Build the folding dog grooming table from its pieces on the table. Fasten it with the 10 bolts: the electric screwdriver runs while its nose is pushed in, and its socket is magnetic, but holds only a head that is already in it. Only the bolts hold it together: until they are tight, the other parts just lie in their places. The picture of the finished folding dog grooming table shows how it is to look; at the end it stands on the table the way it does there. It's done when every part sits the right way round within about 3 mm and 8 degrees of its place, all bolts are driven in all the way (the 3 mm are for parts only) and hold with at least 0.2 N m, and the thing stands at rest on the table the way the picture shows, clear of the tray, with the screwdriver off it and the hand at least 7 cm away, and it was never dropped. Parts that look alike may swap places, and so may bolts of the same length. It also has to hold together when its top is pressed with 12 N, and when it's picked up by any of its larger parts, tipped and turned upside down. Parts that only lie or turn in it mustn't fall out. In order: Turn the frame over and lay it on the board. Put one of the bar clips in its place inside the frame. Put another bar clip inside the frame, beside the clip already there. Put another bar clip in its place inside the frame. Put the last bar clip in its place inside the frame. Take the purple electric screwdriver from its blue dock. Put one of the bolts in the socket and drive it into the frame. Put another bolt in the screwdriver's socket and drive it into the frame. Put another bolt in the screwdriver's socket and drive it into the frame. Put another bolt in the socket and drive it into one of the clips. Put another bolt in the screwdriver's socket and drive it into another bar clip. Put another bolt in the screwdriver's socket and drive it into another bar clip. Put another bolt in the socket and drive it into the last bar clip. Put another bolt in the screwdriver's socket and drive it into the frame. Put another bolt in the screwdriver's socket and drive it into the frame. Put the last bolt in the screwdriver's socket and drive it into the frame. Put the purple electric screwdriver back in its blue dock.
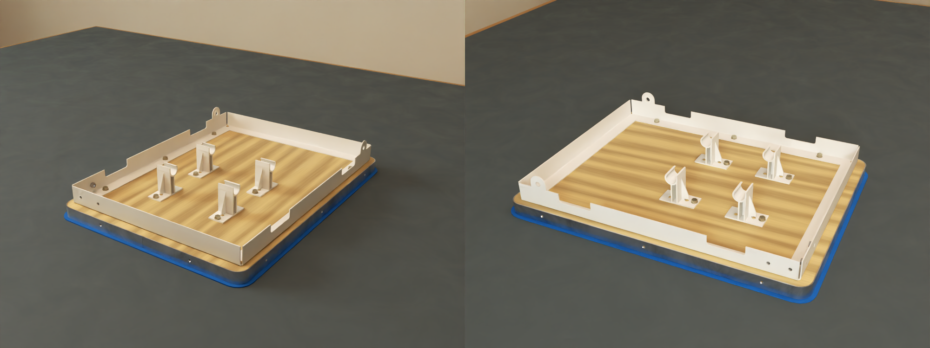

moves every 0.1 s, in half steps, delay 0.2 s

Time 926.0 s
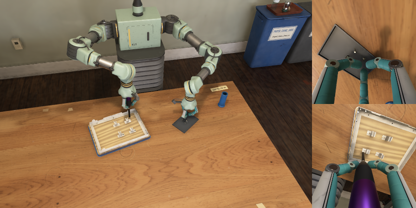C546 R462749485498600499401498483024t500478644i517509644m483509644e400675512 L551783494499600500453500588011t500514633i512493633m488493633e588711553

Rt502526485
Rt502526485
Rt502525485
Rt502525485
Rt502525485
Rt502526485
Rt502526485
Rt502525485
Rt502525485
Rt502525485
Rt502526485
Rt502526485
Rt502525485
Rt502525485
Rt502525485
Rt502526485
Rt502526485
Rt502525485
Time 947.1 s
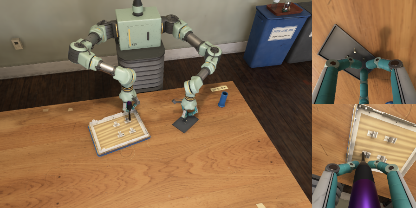C546 R462757484498600498401497483024t500478644i517508644m483508644e400680511 L551783494499600500453500588011t500514633i512493633m488493633e587711553

Rt502525486
R496508502t502525485
Rt502525485
Rt502525485
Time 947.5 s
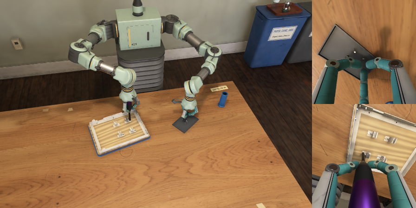C546 R462757484498600498401497483024t500478644i517508644m483509644e400680511 L551783494499600500453500588011t500514633i512493633m488493633e587711553

Rt502525485
Rt502525485
R498506501t502525485
Rt502525485
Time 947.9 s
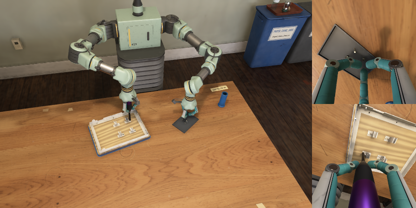C546 R462757484498600498401498483024t500478644i517508644m483508644e400680511 L551783494499600500453500588011t500514633i512493633m488493633e587711553

Rt502525485
R499508503t502525485
Rt502525485
Rt502525485
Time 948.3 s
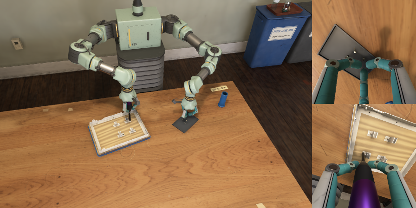C546 R462757484498600498401498483024t500478644i517508644m483508644e400680511 L551783494499600500453500588011t500514633i512493633m488493633e587711553

Rt502525486i470478473m523487485
Rt502525486
Rt502525485i469478472
R496506502t502525485
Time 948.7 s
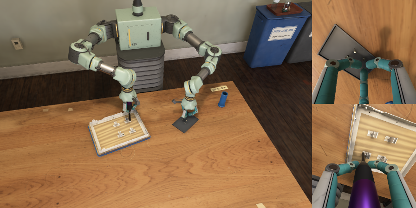C546 R462758484498600498401497483024t500478644i517508644m483509644e400680511 L551783494499600500453500588011t500514633i512493633m488493633e587711553

Rt502525486
R496508502t502525486i470478473
Rt502525485i469478472
Rt502525485
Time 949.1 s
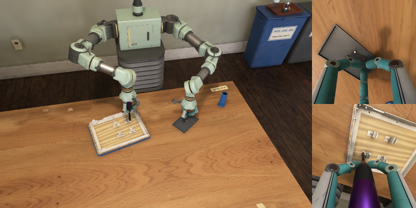C546 R462758484498600498401497483024t500478644i517508644m483509644e400680511 L551783494499600500453500588011t500514633i512493633m488493633e587711553

Rt502525485
Rt502525486
Rt502525486i470479474
R498508501500502500500t502525486
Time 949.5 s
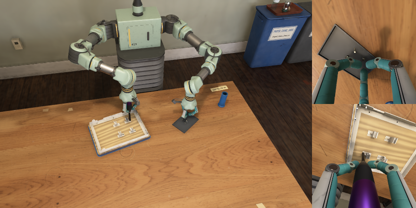C546 R462758484498600498401498483024t500478644i517508644m483509644e400681511 L551783494499600500453500588011t500514633i512493633m488493633e587711553

Rt502525485i469478472
Rt502525486
Rt502525486i469478473
Rt502525485i470479473
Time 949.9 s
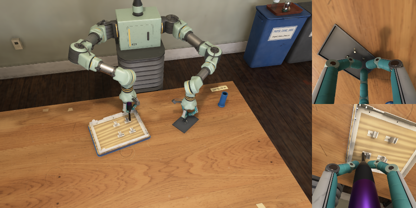C546 R462758484498600498401498483024t500478644i517508644m483509644e400681511 L551783494499600500453500588011t500514633i512493633m488493633e587711553

Rt502525486
Rt502525486i469478473
Rt502525485i469478472
Rt502525486i469478473
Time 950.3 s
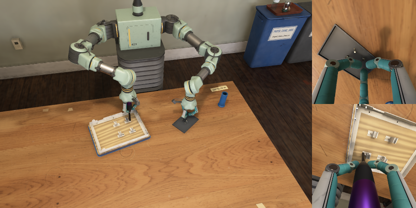C546 R462758484498600498401498483024t500478644i517508644m483509644e400681511 L551783494499600500453500588011t500514633i512493633m488493633e587711553

Rt502525486
Rt502525486
Rt502525486
Rt502525486
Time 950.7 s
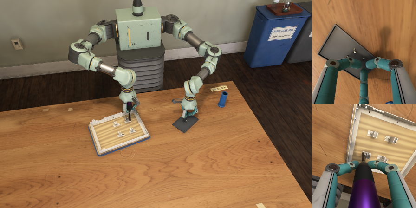C546 R462758484498600498401498484024t500478644i517508644m483509644e400681511 L551783494499600500453500588011t500514633i512493633m488493633e587711553

Rt502525486
Rt502525486
Rt502525486
Rt502525486
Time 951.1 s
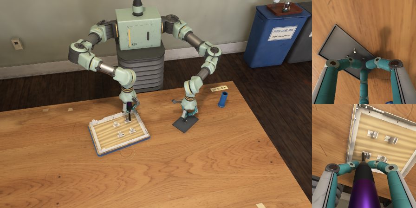C546 R462758484498600498401498484024t500478644i517508644m483509644e400681511 L551783494499600500453500588011t500514633i512493633m488493633e587711553

Rt502525486
Rt502525486
Rt502525486
Rt502525486
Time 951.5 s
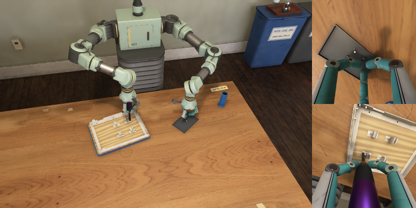C546 R462758484498600498401498484024t500478644i517508644m483509644e400681511 L551783494499600500453500588011t500514633i512493633m488493633e587711553

Rt502525486
Rt502525486i469479473
Rt502525486
Rt502525485
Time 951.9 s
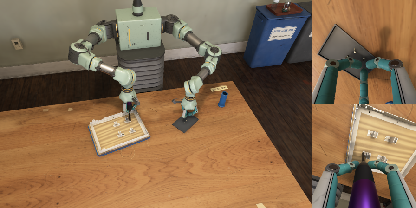C546 R462758484498600498401498484024t500478644i517508644m483509644e400681511 L551783494499600500453500588011t500514633i512493633m488493633e587711553

Rt502525485
Rt502525485
Rt502525485i469478472
Rt502525485
